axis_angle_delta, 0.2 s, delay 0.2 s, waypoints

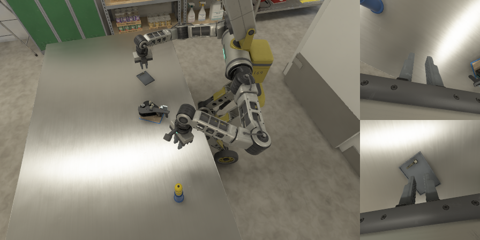R 583 -124 850, 8 -15 -99, -95 -31 -3, 18. L 343 473 932, 15 10 -98, 55 -83 0, 23. Base. Camera 321 879 1743, 2 -55 -83, -100 -2 0

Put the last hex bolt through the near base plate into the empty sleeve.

right position: 1.0 -1.0 -1.5; rotation: 0.47 -0.03 -0.88 27.4
left position: 0.0 -0.1 0.1
base: 0.0 0.0 0.0
